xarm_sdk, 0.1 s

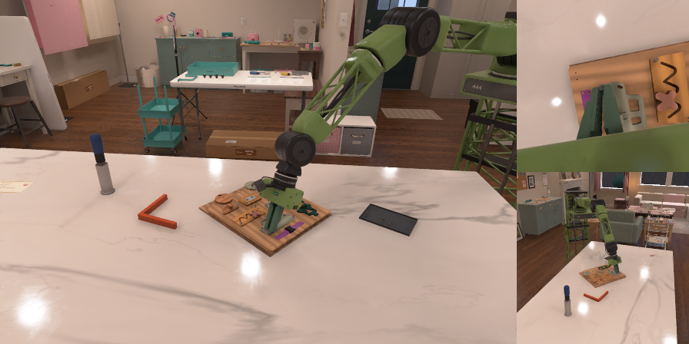R 1214 -34 23, 40 11 -91, 25 -97 0, 6. Base. Camera 1653 575 593, -49 -74 -45, -83 55 0
arm.set_servo_cartesian([1213.5, -34.2, 23.4, -179.7, -24.4, 14.2])
arm.set_gripper_position(49)
base.move(0.0, 0.0, 0.0)

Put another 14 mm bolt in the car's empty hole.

arm.set_servo_cartesian([1213.4, -34.4, 21.5, -179.7, -24.4, 14.2])
arm.set_gripper_position(3)
